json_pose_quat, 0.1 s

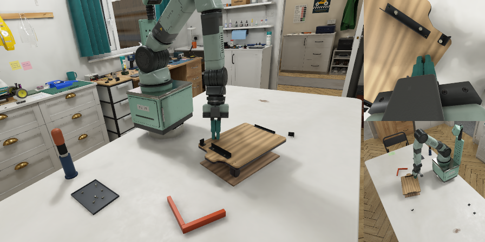R 350 -99 104, 12 -25 -96, -91 -41 0, 6. Camera 717 -763 517, -57 71 -41, 80 59 -8
{"arm": {"position": [0.350, -0.099, 0.104], "rotation": [0.075, 0.831, -0.538, 0.118], "gripper": 0.006}}

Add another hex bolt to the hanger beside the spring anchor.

{"arm": {"position": [0.350, -0.098, 0.101], "rotation": [0.074, 0.831, -0.538, 0.119], "gripper": 0.000}}
